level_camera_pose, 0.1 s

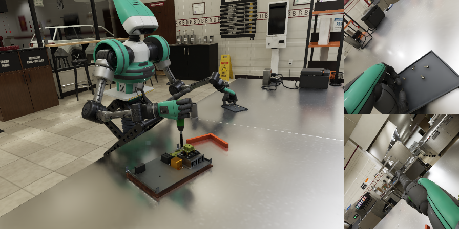R 62 264 934, 88 -6 48, 47 -11 -88, 0, tips 66 95 80, 22 46 77, 5 44 76, -11 41 75, -29 45 75. L 338 484 1506, 0 100 0, -91 0 -42, 6, tips 17 -32 106, 18 -62 108, 7 -43 74, -10 -40 66, -21 -39 59. Base. Camera 484, -2 32 95, 100 6 0
R515566483588494548547489412000t500500500i500500500m500500500r500500500l500500500 L585621626500600500409500458006t500500500i500500500m500500500r500500500l500500500 B500500500

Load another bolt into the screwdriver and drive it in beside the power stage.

Rt499500500i500501497m500501497r500501498l500500499 L585621627500600500409500458006l499500500
